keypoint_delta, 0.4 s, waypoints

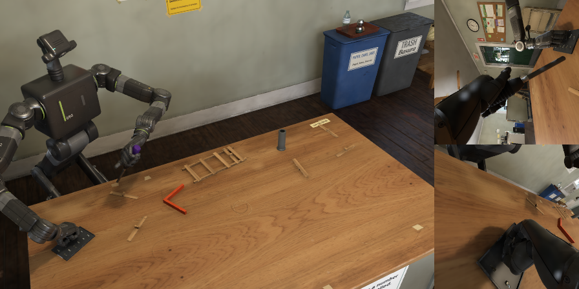R -669 1241 1034, 0 100 1, 26 -1 97, 0, tips 18 40 106, 20 52 107, 6 43 71, -10 40 64, -21 39 58. L -373 978 1175, 32 56 -77, 74 37 57, 0, tips 63 -97 79, 21 -37 85, 5 -30 72, -10 -28 66, -29 -45 75. Base. Camera 2001, -3 59 80, 100 5 0

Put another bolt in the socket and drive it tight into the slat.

R500479502500499499500499499t502515490i503484489m500500495r500500495l501500497 L500499500500500501500500501t501501501i500500497m500498497r499498497l500500499 B500500500
